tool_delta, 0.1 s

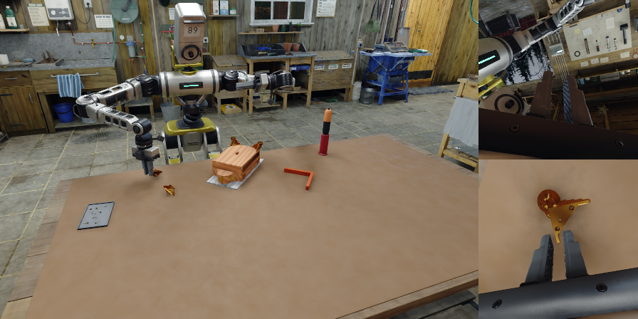R -397 611 1137, 0 100 0, 90 0 -43, 14. L -2 279 1315, -99 9 -13, 7 -50 -86, 15. Base. Camera 1407, 0 44 90, 100 0 0

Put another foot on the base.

R500499505500500500498 L500500500 B500500500
